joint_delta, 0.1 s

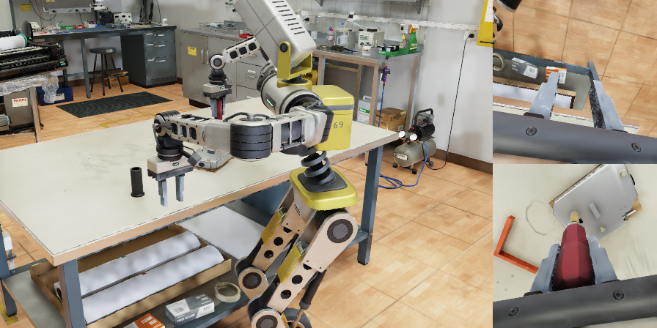R joints 40 131 -58 122 112 -68 51, 202 -499 200, -2 -2 -100, 83 56 -2, 32. L joints 101 49 -103 110 95 -84 1, 421 196 163, 1 0 -100, 86 51 1, 38. Torso joints 373. Base. Camera 454 1394 730, -18 -91 -37, -98 19 1

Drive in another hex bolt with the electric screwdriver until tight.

R499498498500498503503490 L500499500499500500500500 B500500500
